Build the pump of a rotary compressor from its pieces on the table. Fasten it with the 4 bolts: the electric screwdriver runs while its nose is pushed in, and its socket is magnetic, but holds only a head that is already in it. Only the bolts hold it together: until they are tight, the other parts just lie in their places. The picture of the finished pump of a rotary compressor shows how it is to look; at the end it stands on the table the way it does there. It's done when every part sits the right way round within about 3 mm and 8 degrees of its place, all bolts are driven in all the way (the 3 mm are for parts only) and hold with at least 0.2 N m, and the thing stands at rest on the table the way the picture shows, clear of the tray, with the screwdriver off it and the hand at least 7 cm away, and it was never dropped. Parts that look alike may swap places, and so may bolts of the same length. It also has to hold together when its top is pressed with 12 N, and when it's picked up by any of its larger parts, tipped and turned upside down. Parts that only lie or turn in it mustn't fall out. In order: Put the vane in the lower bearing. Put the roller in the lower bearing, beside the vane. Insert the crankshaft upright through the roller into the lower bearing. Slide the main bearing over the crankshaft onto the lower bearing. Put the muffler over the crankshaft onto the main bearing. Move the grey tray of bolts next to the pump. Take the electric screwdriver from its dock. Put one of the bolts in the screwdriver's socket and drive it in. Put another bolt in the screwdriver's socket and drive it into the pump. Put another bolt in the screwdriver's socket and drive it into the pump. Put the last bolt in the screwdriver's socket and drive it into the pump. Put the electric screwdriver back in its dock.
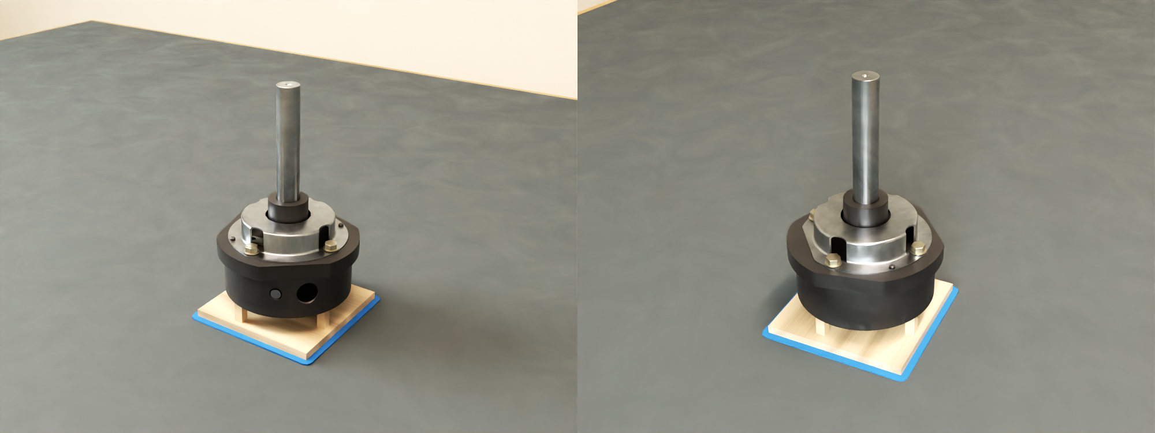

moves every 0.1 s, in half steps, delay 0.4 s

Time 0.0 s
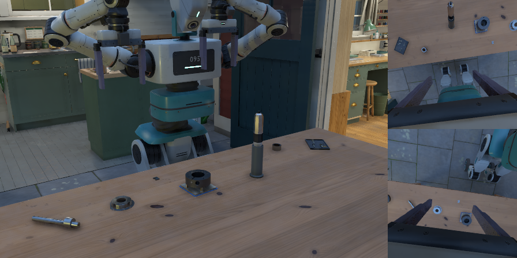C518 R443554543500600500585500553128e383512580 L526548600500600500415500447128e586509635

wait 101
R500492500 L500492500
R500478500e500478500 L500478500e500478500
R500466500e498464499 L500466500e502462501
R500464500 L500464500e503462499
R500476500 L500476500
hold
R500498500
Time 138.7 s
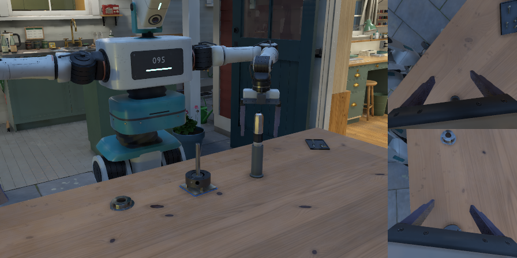C518 R371619453527596506528498404112e340537520 L568611581499600500599501488112e579540657

R463502484496498514500 L558508531
R480502491 L536506518
R493500497498500504500 L515502506
L502500501
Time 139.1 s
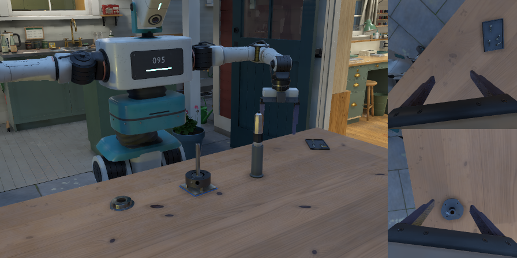C518 R353619445505600501530499404112e341539517 L587612591499600500599501489112e574541666

hold
hold
hold
hold
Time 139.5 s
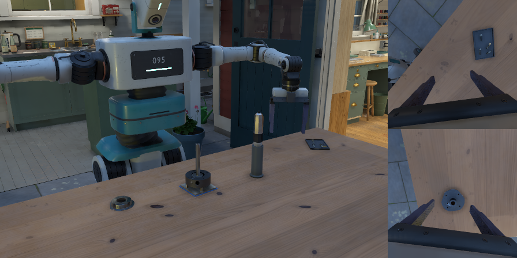C518 R349619443501600500530500405112e342539517 L594613595500600501599500489112e573541667

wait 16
R501506498500504500492 L502500501
R500536496500524500500 L508500506
R500566496500540500500 L519502510
R500562496500530500500 L537504516
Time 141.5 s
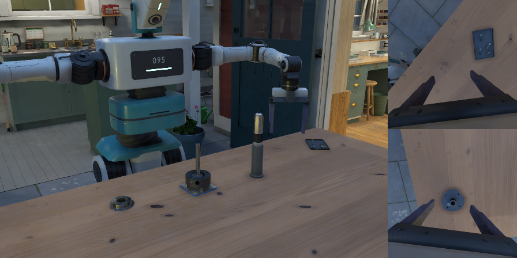C518 R349619443500600500530500405112e342539517 L594613595500600501599500489112e573541667

R498542499 L553506523
R498520499 L570508530500498500500
L581510534
L586510537
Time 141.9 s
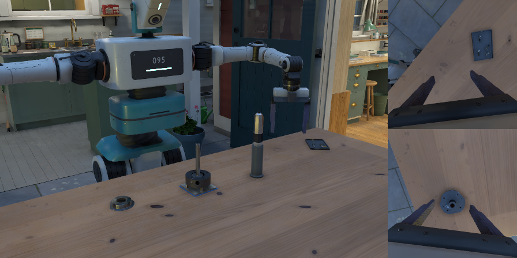C518 R349627443500600500514500401104e343541515 L596613596500600501599500489112e573541667

L586510539
L578514537
L565516530
L548518520
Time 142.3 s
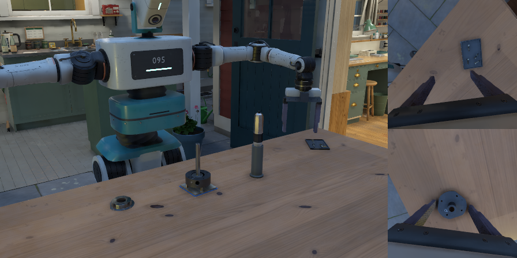C518 R349633442500600500509500400104e344542514 L613615603499600500599501490112e574541666

L531518513
L517516507
R500500500500500500460 L505512504
R500500500500500500460
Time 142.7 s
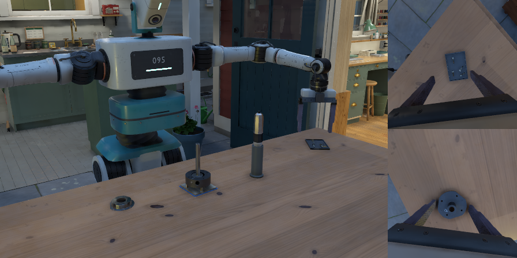C518 R349633442500600500510500400104e344542514 L627618610499600500599501490112e575541663

R500500500500500500460 L500502500
hold
R500500500500500500460 L500500500
R500500500500500500490
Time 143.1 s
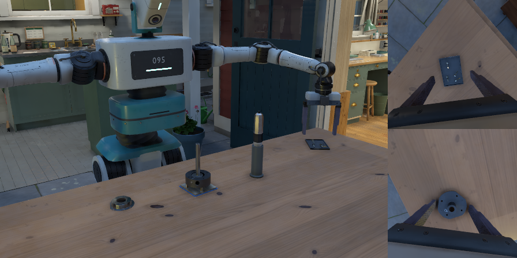C518 R349633442500600500510500400104e344542514 L631621612500600500599500490112e577541661

R500500500500500500490
R500500500500500500490
hold
hold
hold
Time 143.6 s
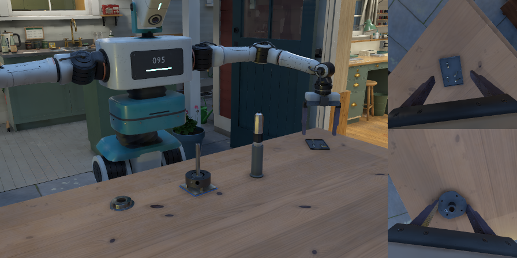C518 R349633442500600500510500400086e344542514 L631622612500600501599500490112e576541661

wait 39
R502496501
R502492501
R504482500
R504472500
R515464506498498499500
R530462515500496500500
R552464522500494500500
R570470525501490498500
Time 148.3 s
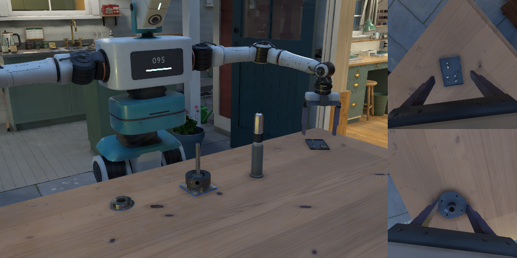C518 R350631442500600500510500400086e343541514 L631621612500600501599500490112e576541661

R585474534501488498500
R593478542501488498500
R593478542501486498500
R590476538503486499500
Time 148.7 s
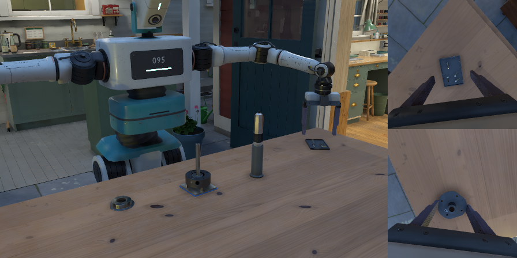C518 R356624445500600499512499401086e341539517 L631621612500600501599500490112e576541661

R591474537501486498500
R592474539501486498500
R591476541500488500500
R594480540500488500500
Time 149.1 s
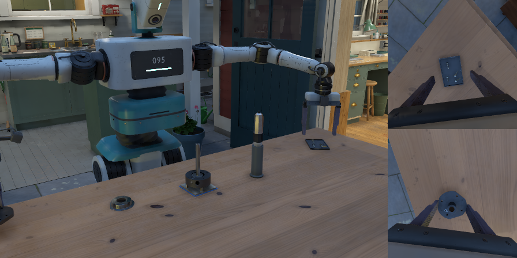C518 R375620454500600500522499402086e341537519 L631621612500600501599500490112e576541661

R594478540501486498500
R594474540501486498500
R593474542503486499500
R593474542503486499500e549526451
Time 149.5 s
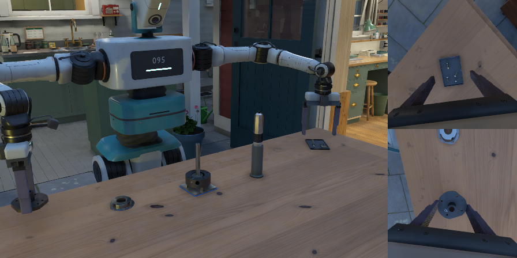C518 R395614462500600500532499405086e343539515 L631621612500600501599500490112e576541661

R591476541500488500500 Le500500500
R591478541498488499500e563524449
R591480541501486498500
R592478539501486498500
